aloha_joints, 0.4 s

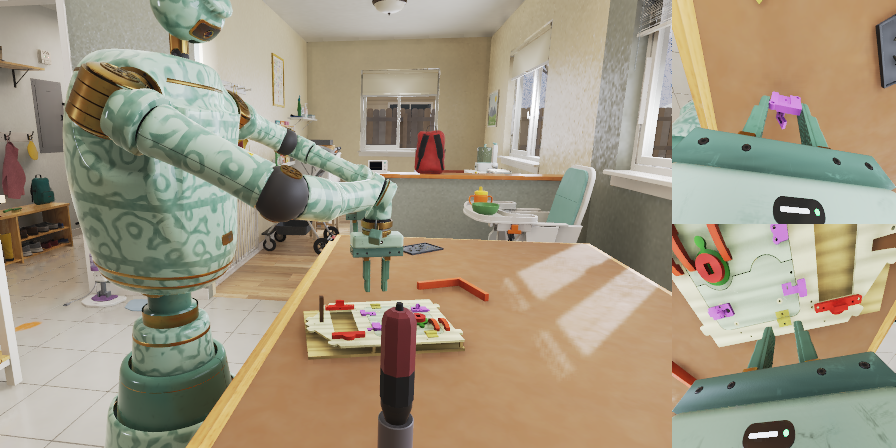R joints 68 0 -80 67 93 -105 -7, 484 34 73, 1 0 -100, -97 -26 -1, 28. L joints 46 75 -63 84 100 -76 -63, 413 526 56, 4 0 -100, 100 -6 4, 40. Torso joints 339. Base. Camera 537 -912 410, -15 97 -20, 99 15 0
[0.799, 1.301, -1.091, 1.466, 1.752, -1.329, -1.102, 0.36, 1.182, 0.007, -1.399, 1.171, 1.614, -1.833, -0.121, 0.25, 0.339, 0.000, 0.000, 0.000]

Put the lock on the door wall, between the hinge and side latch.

[0.819, 1.322, -1.080, 1.490, 1.782, -1.373, -1.085, 0.27, 1.182, 0.007, -1.399, 1.171, 1.614, -1.833, -0.121, 0.25, 0.339, 0.000, 0.000, 0.000]
